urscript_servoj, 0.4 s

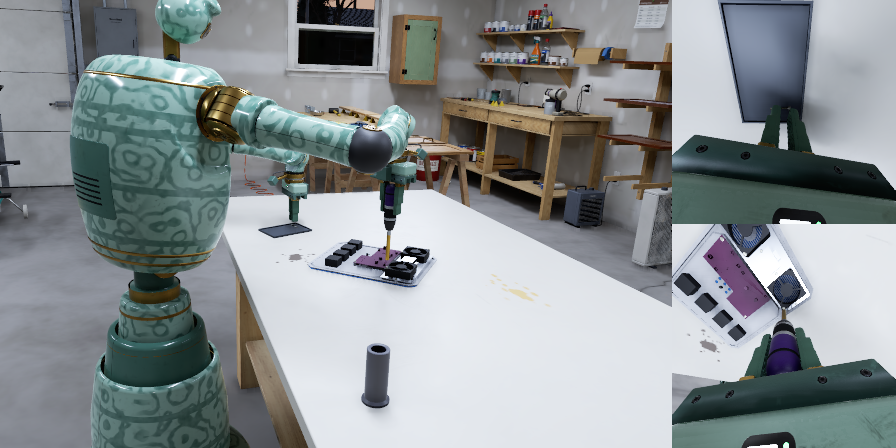R joints 62 77 -53 111 122 -116 -106, 423 -416 194, 1 0 -100, -7 -100 0, 32. L joints 75 10 -83 58 99 -96 54, 571 80 36, 0 0 -100, 39 92 0, 11. Torso joints 306. Base. Camera -716 -1223 557, 72 63 -28, 66 -75 4
servoj([1.0888, 1.3364, -0.9191, 1.9295, 2.1266, -2.0199, -1.8534]) # right
rq_move(182) # right
servoj([1.3126, 0.1823, -1.4502, 1.0052, 1.7194, -1.6751, 0.9389]) # left
rq_move(228) # left
set_torso([0.306])
set_base([0.000, 0.000, 0.0000])

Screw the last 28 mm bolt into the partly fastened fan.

servoj([1.0905, 1.3367, -0.9189, 1.9305, 2.1290, -2.0224, -1.8512]) # right
rq_move(255) # right
servoj([1.2953, 0.1711, -1.4079, 0.9986, 1.6965, -1.7091, 0.2581]) # left
set_base([0.000, 0.000, 0.0001])
